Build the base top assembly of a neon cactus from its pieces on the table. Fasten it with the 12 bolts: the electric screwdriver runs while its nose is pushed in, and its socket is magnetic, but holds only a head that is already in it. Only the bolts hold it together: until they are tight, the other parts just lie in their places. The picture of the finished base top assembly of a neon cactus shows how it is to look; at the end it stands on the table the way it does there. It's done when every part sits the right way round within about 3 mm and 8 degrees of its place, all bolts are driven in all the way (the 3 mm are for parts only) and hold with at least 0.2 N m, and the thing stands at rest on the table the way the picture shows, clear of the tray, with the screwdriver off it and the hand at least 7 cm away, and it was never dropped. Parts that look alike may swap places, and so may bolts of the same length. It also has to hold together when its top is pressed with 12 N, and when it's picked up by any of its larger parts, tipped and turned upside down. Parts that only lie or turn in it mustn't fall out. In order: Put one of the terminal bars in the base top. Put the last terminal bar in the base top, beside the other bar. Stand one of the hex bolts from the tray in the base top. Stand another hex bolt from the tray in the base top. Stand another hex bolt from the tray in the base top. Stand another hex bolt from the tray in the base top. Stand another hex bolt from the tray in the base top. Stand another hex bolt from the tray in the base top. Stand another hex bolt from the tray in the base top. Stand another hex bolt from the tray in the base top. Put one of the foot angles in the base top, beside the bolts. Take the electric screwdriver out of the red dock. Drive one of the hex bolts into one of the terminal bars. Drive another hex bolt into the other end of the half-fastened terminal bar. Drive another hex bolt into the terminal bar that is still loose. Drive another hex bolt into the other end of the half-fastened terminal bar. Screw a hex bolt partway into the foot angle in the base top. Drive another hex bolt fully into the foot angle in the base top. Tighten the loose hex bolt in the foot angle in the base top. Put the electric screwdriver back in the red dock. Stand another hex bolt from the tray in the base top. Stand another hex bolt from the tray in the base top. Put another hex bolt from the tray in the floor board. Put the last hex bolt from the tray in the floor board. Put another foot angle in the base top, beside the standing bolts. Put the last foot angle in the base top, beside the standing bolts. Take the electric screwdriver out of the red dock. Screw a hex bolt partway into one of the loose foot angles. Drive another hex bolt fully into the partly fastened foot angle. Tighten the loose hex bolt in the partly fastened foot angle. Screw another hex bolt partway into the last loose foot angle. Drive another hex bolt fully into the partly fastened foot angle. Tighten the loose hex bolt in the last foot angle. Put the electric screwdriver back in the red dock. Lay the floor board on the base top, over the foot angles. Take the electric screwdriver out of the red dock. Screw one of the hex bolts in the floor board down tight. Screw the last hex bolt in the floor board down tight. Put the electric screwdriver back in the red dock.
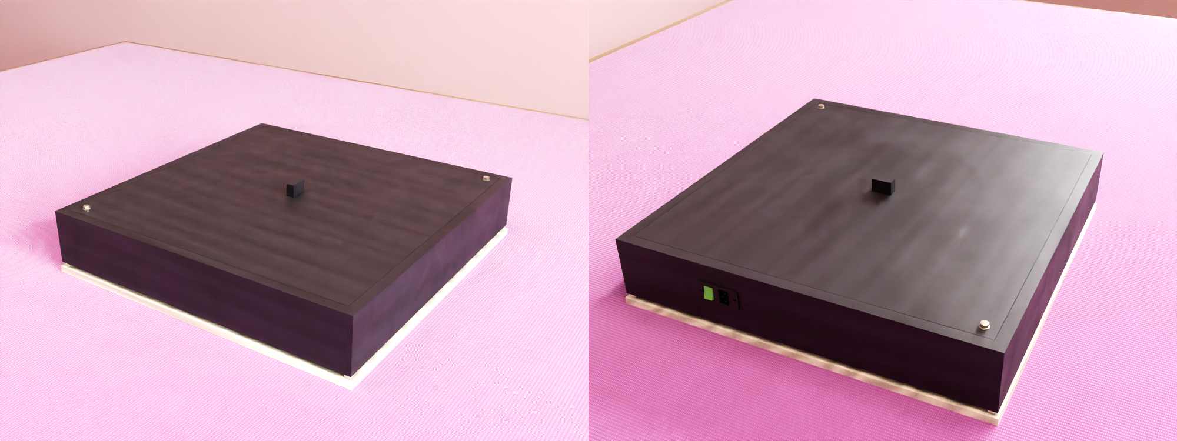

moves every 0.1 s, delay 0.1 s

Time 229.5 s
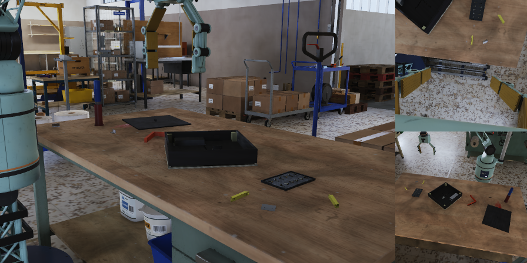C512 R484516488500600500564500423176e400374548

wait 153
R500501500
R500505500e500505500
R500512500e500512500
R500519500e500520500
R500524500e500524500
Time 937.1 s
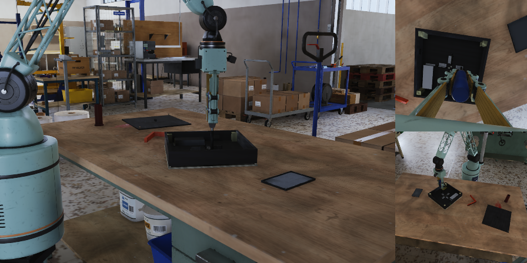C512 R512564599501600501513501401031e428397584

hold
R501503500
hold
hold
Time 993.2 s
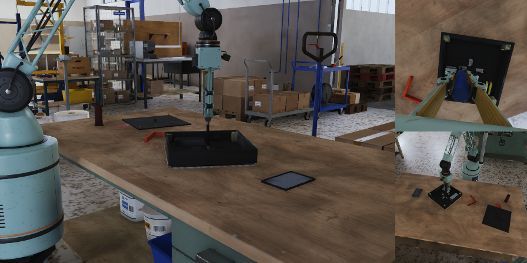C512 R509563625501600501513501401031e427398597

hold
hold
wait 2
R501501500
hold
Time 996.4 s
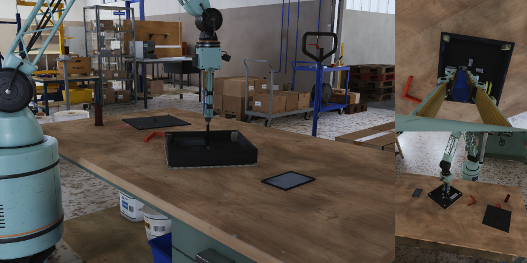C512 R509563625500600500513500401031e427398597

R500505500
hold
hold
hold
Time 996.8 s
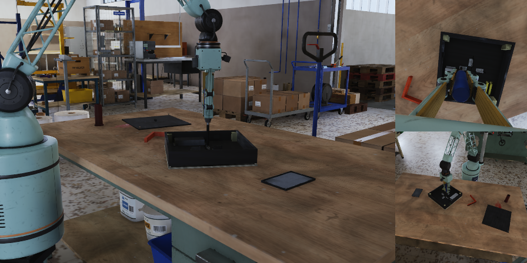C512 R509564625500600500513500401031e428398597

hold
hold
hold
hold
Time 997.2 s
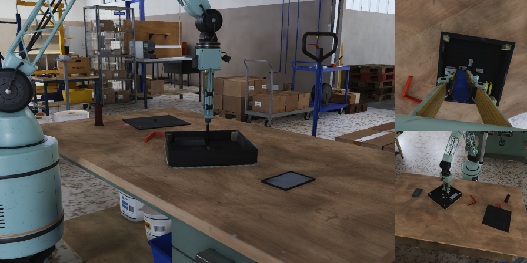C512 R509564625500600500513500401031e428398597

R500504500
hold
hold
hold
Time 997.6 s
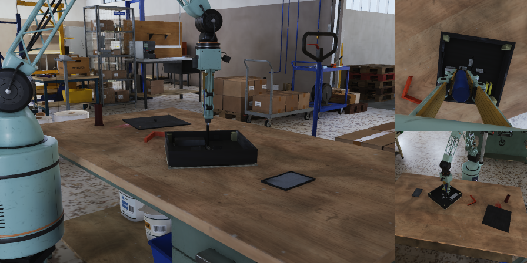C512 R509564625500600500513500401031e428398597

hold
hold
hold
hold
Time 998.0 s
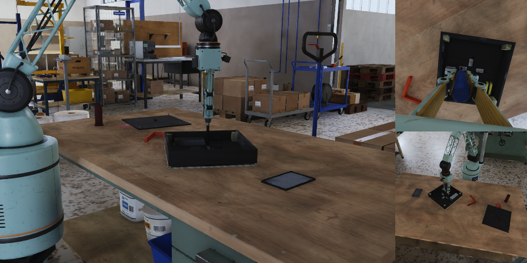C512 R509564625500600500513500401031e428398597

hold
hold
hold
R500504500
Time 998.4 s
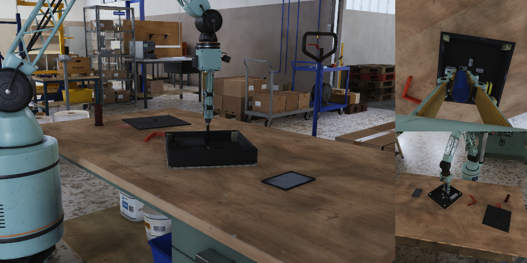C512 R509564625500600500513500401031e428398597

hold
hold
hold
hold
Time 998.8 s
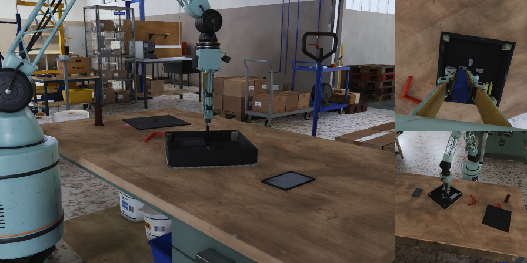C512 R509564625500600501513500401031e428398597

hold
hold
hold
hold
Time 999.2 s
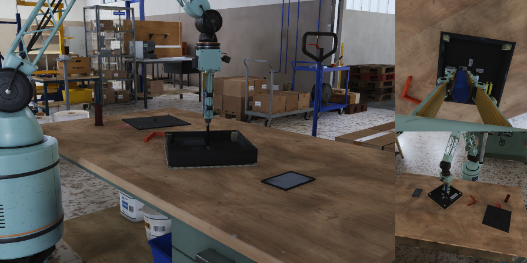C512 R509564625500600501513500401031e428398597

hold
hold
R500503500
hold
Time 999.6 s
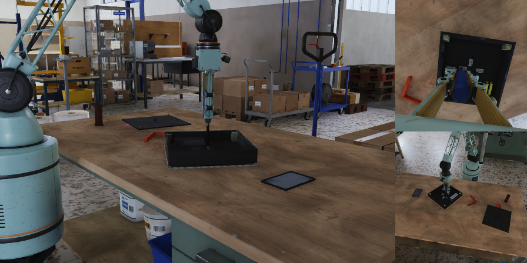C512 R509564625500600501513500401031e428398597

R500504500
hold
hold
hold
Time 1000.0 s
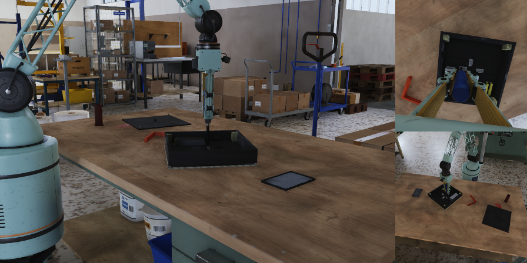C512 R509565625500600501513500401031e428398597

hold
hold
R500503501
hold
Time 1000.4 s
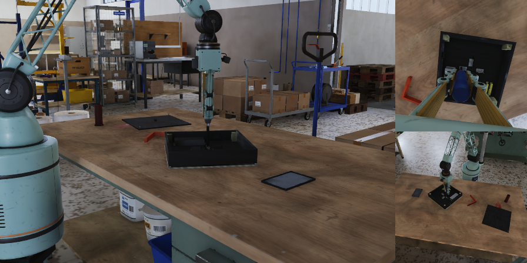C512 R509565625500600500513500401031e428398598

hold
hold
hold
hold
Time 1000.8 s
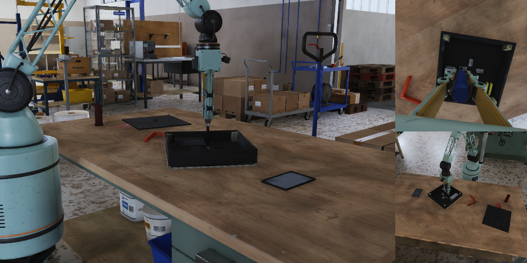C512 R509565625501600500513500401031e428399598

hold
hold
hold
hold
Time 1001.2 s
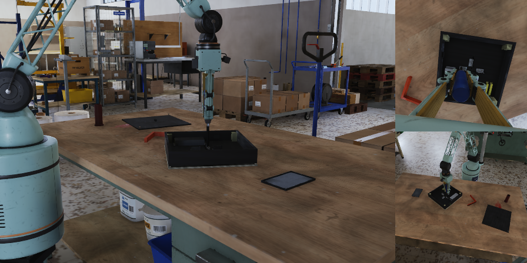C512 R509565625500600500513500401031e428399598

hold
hold
R500501501
R500499501
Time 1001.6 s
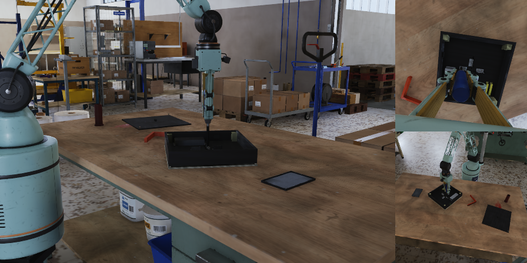C512 R509565625500600500513500401031e428398598

R500499501
hold
hold
hold
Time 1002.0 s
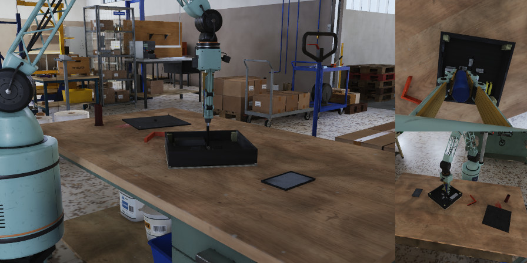C512 R509564625500600500513500401031e428398598

hold
hold
hold
hold
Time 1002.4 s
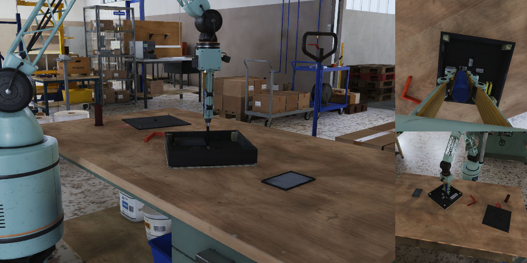C512 R509564625500600500513500401031e428398598

hold
hold
hold
hold
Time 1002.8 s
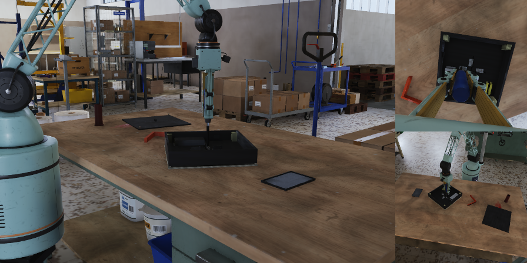C512 R509564625500600500513500401031e428398598

hold
hold
hold
hold
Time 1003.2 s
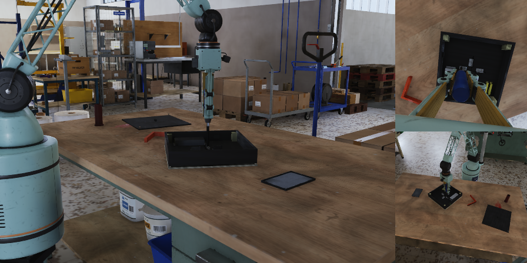C512 R509564625500600500513500401031e428398598

R500499499
R501494495
R501490491
R502492488
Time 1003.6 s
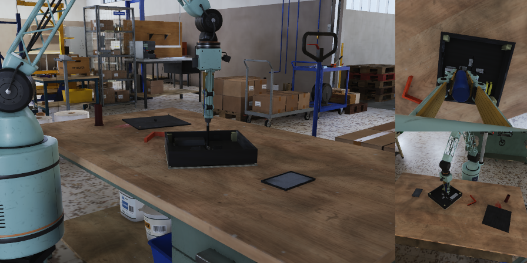C512 R509562623500600502513501401031e427397596

R502498490
R501501494
hold
R500499500499500500500
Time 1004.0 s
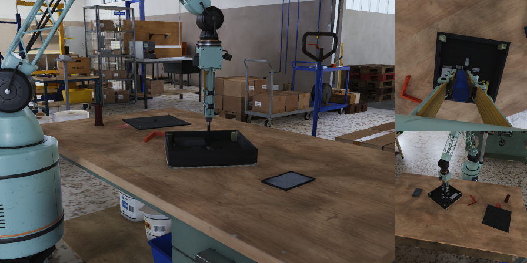C512 R510562620500600501513501401031e427397595

hold
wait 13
R500499499
hold
R500499499
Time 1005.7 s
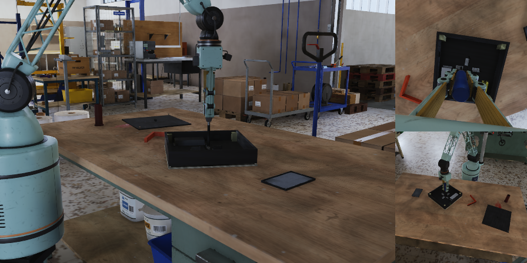C512 R510562620500600500513500401031e427397595

R500500499
R500502499
R499503500
R499502500
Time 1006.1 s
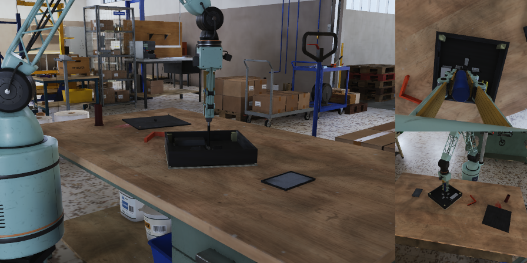C512 R510563620500600500513500401031e427397595

R499502500
R500504500
R500505500
R500505500
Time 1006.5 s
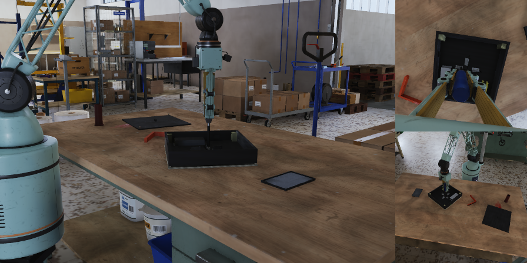C512 R510563620500600500513500401031e427398595

R500505500
R500505500
hold
hold
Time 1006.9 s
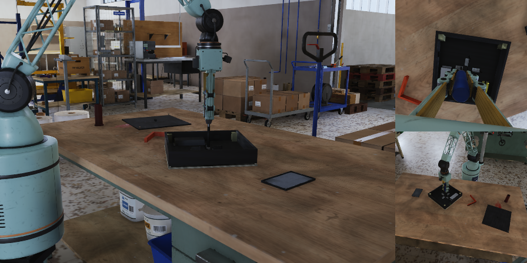C512 R510564620500600500513500401031e428398595

hold
hold
hold
hold
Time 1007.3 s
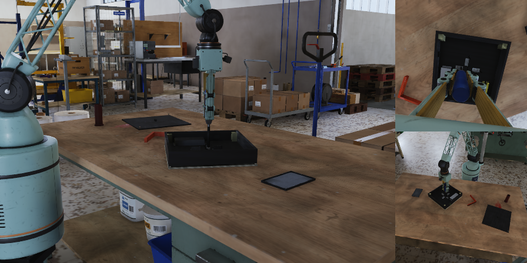C512 R510564620500600500513500401031e428398595

hold
hold
hold
hold
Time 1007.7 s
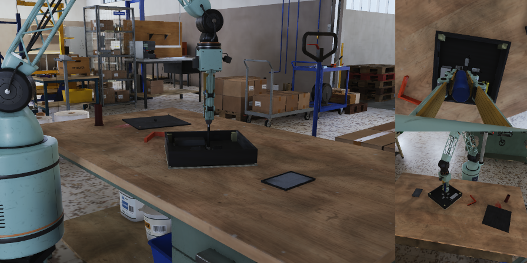C512 R510564620500600500513500401031e428398595

R499504500
hold
R500503500
hold
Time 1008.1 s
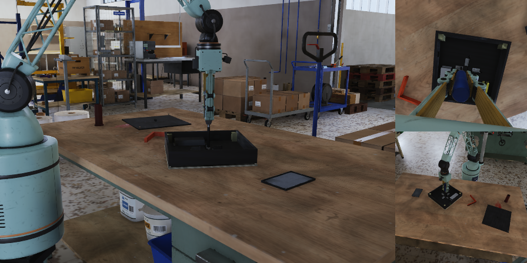C512 R510564620501600500513500401031e428398595

hold
hold
R500504499
hold
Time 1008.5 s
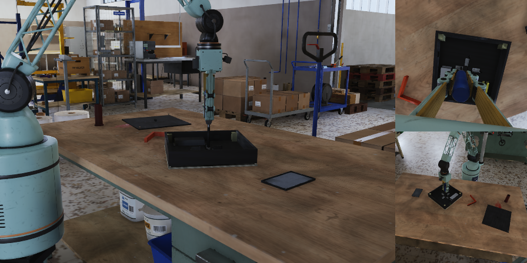C512 R510565620500600500513500401031e428398595

hold
R499503500
hold
hold
